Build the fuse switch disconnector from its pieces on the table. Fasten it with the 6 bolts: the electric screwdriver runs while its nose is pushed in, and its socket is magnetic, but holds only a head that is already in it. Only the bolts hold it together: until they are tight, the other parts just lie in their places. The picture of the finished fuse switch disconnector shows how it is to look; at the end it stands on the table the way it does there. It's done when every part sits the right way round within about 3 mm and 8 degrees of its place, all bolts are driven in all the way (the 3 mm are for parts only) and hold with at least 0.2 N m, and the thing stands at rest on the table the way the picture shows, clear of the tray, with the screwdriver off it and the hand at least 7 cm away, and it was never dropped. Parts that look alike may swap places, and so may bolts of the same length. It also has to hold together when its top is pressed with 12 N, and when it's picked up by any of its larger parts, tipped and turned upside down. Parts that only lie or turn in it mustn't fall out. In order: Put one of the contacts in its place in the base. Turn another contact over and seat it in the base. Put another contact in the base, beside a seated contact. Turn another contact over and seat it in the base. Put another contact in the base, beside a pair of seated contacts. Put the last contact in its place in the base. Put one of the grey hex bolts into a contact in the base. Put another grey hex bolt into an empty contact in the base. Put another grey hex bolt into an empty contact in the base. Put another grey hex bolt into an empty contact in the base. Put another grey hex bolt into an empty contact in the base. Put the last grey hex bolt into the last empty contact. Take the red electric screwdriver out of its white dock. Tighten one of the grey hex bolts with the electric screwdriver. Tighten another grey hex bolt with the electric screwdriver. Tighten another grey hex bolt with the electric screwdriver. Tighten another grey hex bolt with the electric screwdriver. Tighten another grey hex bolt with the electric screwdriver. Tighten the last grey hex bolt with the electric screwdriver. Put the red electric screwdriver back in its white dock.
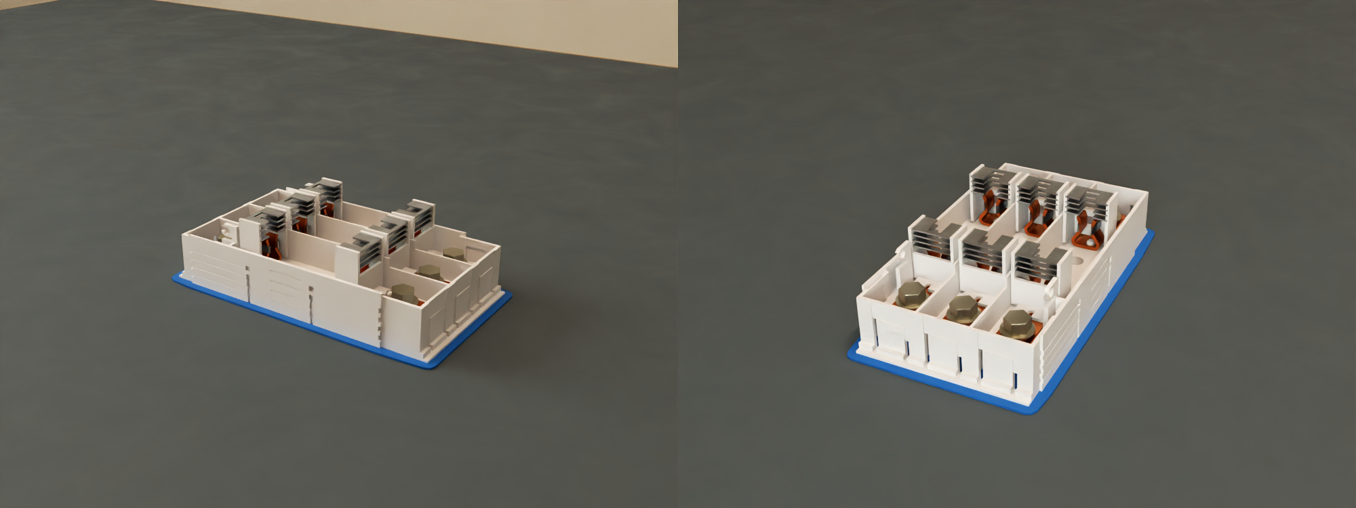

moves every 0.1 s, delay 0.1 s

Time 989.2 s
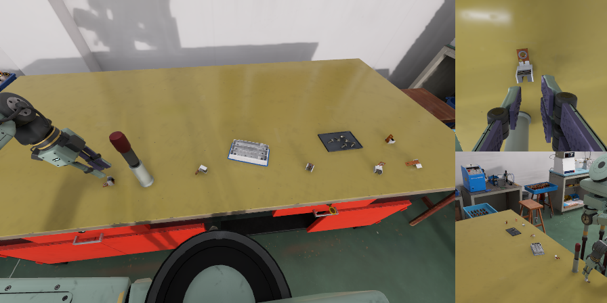C551 R395619332525597508470500595022e408549241

R502499498497462505500e503501483
R501500499496462505500
R501499500495462504500e501497495
R501500500494461504500e499502499
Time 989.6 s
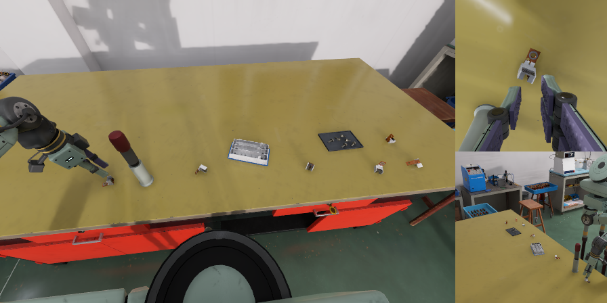C551 R396618331513598513430500571022e410547236

R501501500494462503500e498503503
R502501500494462502500e499501506
R501499501494461501500e498500510
R501500500494463500500
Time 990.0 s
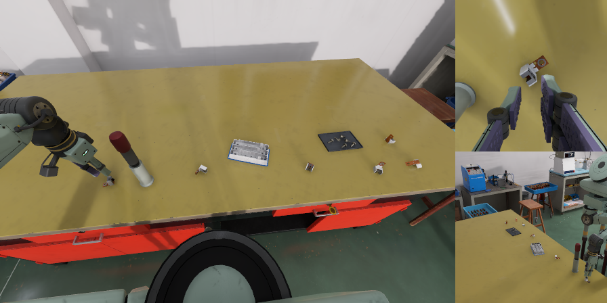C551 R396619331501600509402500518022e409548238

R500500501494468500500e498502512
R500500500495475500500e497507509
R500500500497482499500
R500500500498489499500
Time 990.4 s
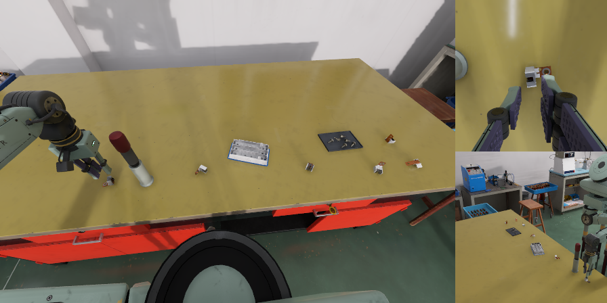C551 R396619331499600501403500476022e408549241

hold
hold
hold
hold
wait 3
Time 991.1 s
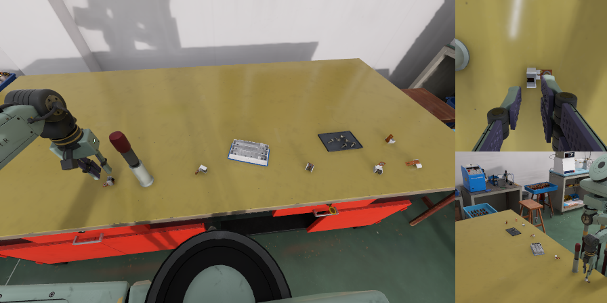C551 R396619331500600500405500470022e408549242

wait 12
R500502499
R500505498
R500510497
R500514497
R501515497500499501500
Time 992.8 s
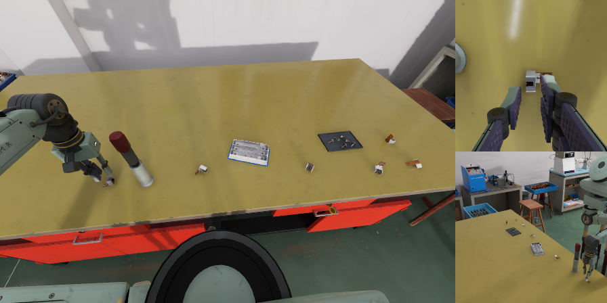C551 R396622330500600500405500470022e408551241

R501515497
R500512498
R500510499
R500506500
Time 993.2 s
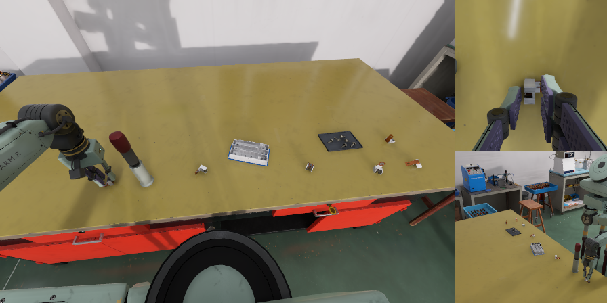C551 R396627329499600500405499469022e407553240

R500504500
hold
hold
R500500500500500500478
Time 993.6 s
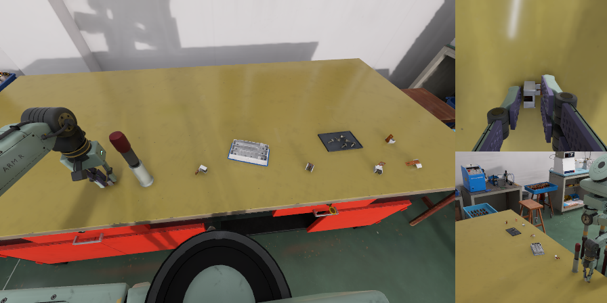C551 R396629329499600500405499469022e407554240

hold
hold
R500500500
hold
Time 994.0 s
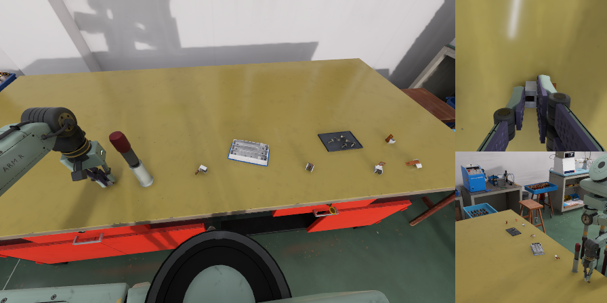C551 R396629329499600500405500469012e407554240

hold
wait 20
R500499500
R500496500e501495499
R500492500
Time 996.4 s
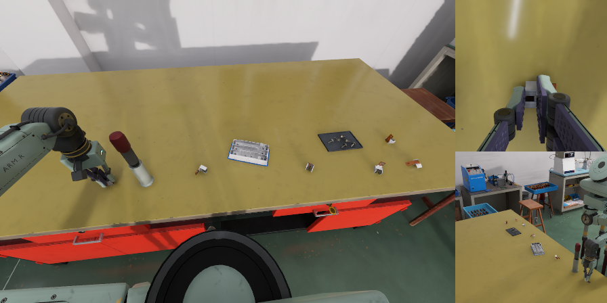C551 R396628329499600500405500469012e407554240

R500486500
R501481499
R502477498
R506476496500501499500e505486494
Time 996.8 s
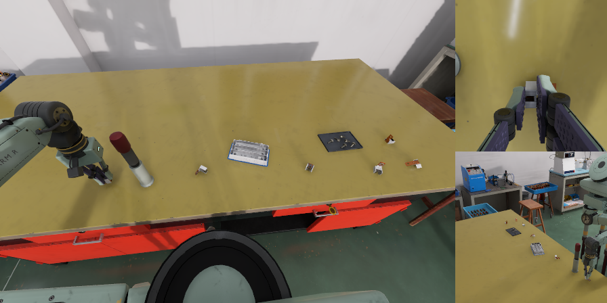C551 R397623329499600500405499469012e408551240

R513480490500502499500
R521485483500502500500e504499480
R529491476500503500500e503508472
R534495470500504499500
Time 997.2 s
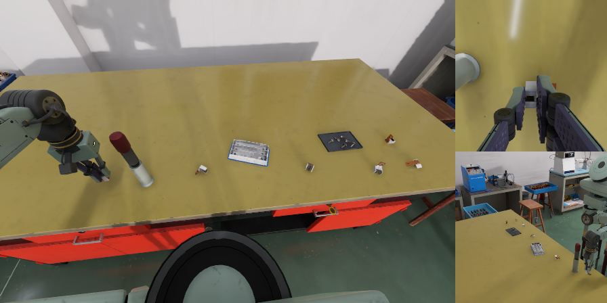C551 R403615324499600501404499472012e410549232

R538498468500504499500
R539500468499504499500
R540500467499504499500e513495470
R539500467499504499500
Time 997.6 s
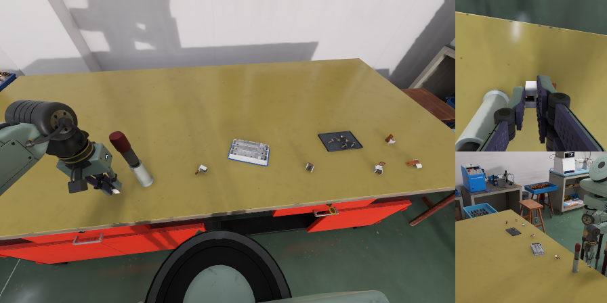C551 R418614311499600501403500477012e414548219

R540501473500505500500
R541502484500505499500e505497490
R541502498499505499500
R541500510499505499500
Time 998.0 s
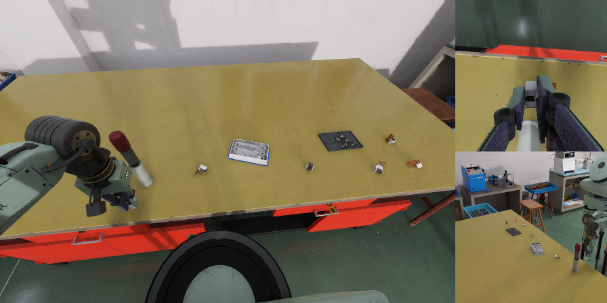C551 R435614302499600501401499484012e416546214

R542501522500506499500e484504540
R541501529500507499500e480509551
R539501532500507499500
R538499533500507500500
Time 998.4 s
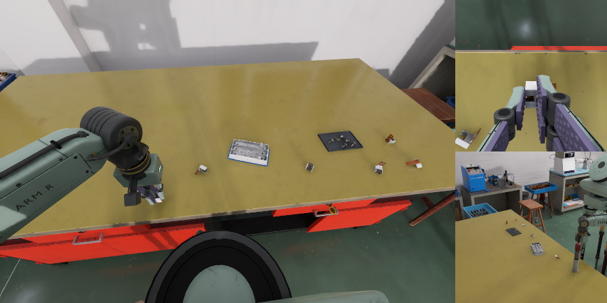C551 R451614310500600500400500493012e410547233

R540499532501506500500
R541499531501506500500e497504561
R542500532501507499500e499511564
R542501533500507499500
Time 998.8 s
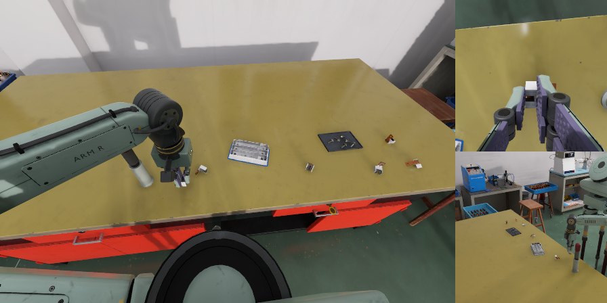C551 R468614323499600500400499502012e409548259

R541501533500506500500
R540500532501506500500
R539499532501506500500e520497551
R540500533501507499500
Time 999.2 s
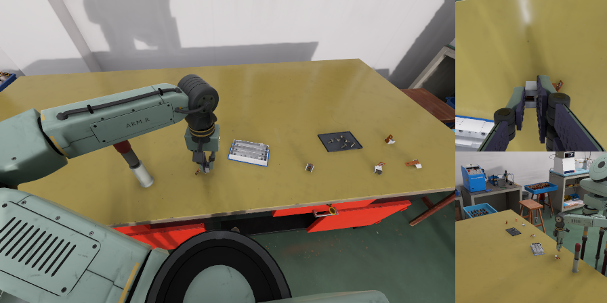C551 R483615335499600500400499510012e413547278

R541501533501507499500e527498549
R539502531501506500500
R535503527501505500500
R529506523501505500500
